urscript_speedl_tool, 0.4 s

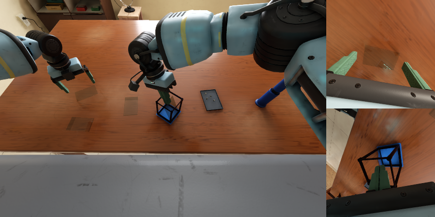R 16 423 279, 33 91 -25, -72 41 56, 0. L -391 472 399, 0 100 0, 87 0 49, 110. Base. Head 0 60. Camera 1281, 0 87 50, 100 0 0

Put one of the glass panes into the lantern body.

speedl(in_tool([-0.001, -0.018, 0.001, 0.04, 0.00, 0.00]), a=5) # right
rq_move(220) # right
speedl(in_tool([0.000, 0.000, 0.000, 0.00, 0.00, 0.00]), a=5) # left
rq_move(0) # left
set_base([0.000, 0.000, 0.000])
set_head([0.00, 0.00])
